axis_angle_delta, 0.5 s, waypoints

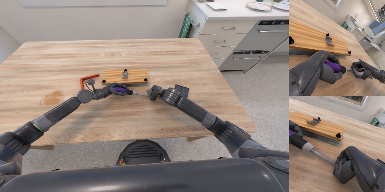R 448 -67 -4, 5 38 -93, 100 -9 1, 0, tips 17 39 106, 19 51 108, 7 45 65, -10 42 58, -22 41 53. L 460 89 51, -17 -93 -33, -98 11 19, 23, tips 16 -28 124, 23 -66 125, 6 -66 124, -10 -43 56, -22 -42 51. Base. Head -3 53. Camera 109 -4 553, 53 -4 -85, -6 -100 1

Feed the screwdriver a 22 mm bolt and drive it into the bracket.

right position: 0.0 0.1 0.3; thumb: 0.0 0.3 -0.2; index: 0.1 -0.3 -0.2; middle: 0.0 0.0 0.0; ring: 0.0 0.0 0.0; little: 0.0 0.0 0.0
left position: 0.0 0.0 0.0; rotation: 0.97 -0.05 0.22 0.1; gripper: 0.8; thumb: 0.1 -2.1 -0.7; index: -0.1 1.1 -0.3; middle: 0.0 0.9 -0.4; ring: 0.0 0.0 0.0; little: 0.1 0.0 0.1
base: 0.0 0.0 0.0
